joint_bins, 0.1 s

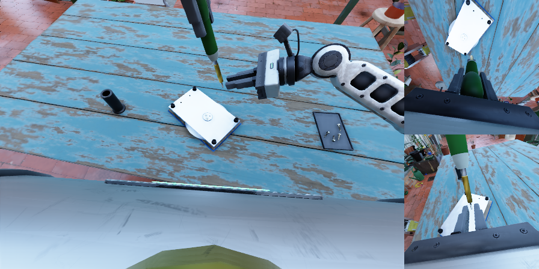R joints 44 52 -56 113 102 -44 132, 421 -54 921, 16 87 -47, 99 -15 5, 13. L joints 107 29 -90 93 117 -80 -42, 433 25 1061, -6 -35 -93, 95 -29 5, 34. Torso joints 380. Base. Head 4 64. Camera 102 5 1232, 44 3 -90, 7 -100 0

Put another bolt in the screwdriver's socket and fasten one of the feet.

126 137 134 130 132 120 97 30 129 123 127 133 124 126 126 0 128 128 128 128 128 128
